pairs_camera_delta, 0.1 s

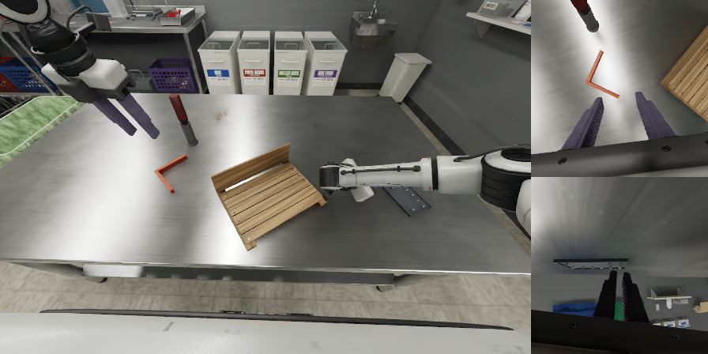R 397 15 615, 85 5 52, -25 -83 49, 11. L -316 -118 453, 5 46 89, 98 15 -13, 56. Base. Head 2 51. Camera 532, 0 -63 -78

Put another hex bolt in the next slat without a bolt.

R: position x=-4 y=+4 z=+7 rotation rx=+0.5 ry=-0.1 rz=-2.5 | L: position x=+0 y=+0 z=+0 | base forward=+0 left=+0 turn_left=+0.0 | head pan=-0.1 tilt=+0.0
